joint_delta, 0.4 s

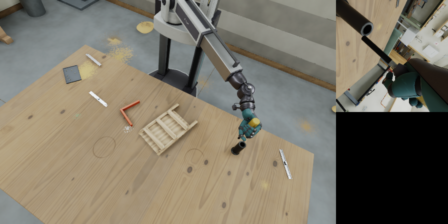R joints -57 82 238 -79 -30 -9, 645 668 231, 97 -18 -14, 15 97 -18, 0, tips 36 65 102, 20 32 74, 5 29 74, -9 26 68, -20 28 67. Torso joints 660. Base. Camera 1123 496 943, -50 -21 -84, -49 87 7

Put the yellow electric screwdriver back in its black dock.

R499487517415571562500t498503499i501500494m500500500r501502490l502501486 B500500500
